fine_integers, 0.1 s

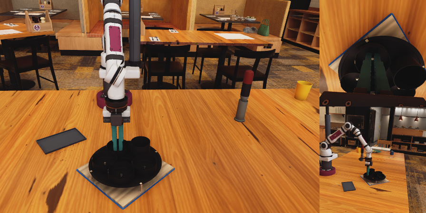R 430 28 44, 3 0 -100, 3 100 0, 6. Camera 1101 59 519, -89 13 -44, 13 99 4
42970,2796,4410,506,31115,-21,598

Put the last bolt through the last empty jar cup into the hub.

43104,3006,4361,7753,30166,-138,0
